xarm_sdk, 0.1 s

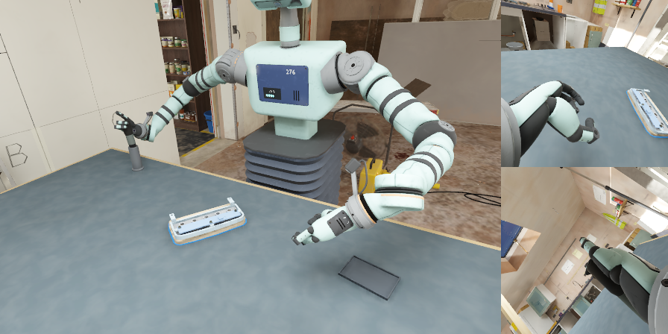R 341 -525 206, 43 82 37, 82 -53 21, 0, tips 58 78 67, 18 46 77, 4 51 76. L 547 266 148, -33 -73 -60, -94 26 21, 18, tips 13 -18 90, 14 -61 92, 5 -37 62. Base. Camera 1032 457 549, -75 -49 -44, -52 85 -4
right.set_servo_cartesian([340.7, -525.1, 205.6, 29.9, -64.5, -150.0])
right.set_gripper_position(0)
right.move_thumb(58.1, 77.9, 67.0)
right.move_index(18.5, 46.1, 77.2)
right.move_middle(4.1, 51.0, 76.3)
left.set_servo_cartesian([547.2, 265.8, 147.6, 161.0, -50.7, -90.7])
left.set_gripper_position(186)
left.move_thumb(13.5, -18.4, 90.2)
left.move_index(13.9, -60.9, 91.6)
left.move_middle(5.4, -36.6, 62.4)
base.move(0.0, 0.0, 0.0)

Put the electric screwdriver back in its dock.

right.set_servo_cartesian([339.8, -523.7, 205.1, 28.9, -67.7, -149.1])
right.move_thumb(52.6, 80.9, 67.5)
right.move_index(19.5, 59.8, 77.8)
right.move_middle(4.2, 59.2, 84.7)
left.set_servo_cartesian([547.4, 265.9, 147.5, 161.0, -50.8, -90.7])
left.set_gripper_position(189)
left.move_thumb(13.2, -18.3, 90.2)
left.move_index(14.0, -60.9, 91.6)
left.move_middle(5.4, -36.6, 62.5)
base.move(0.0, -0.1, 0.0)
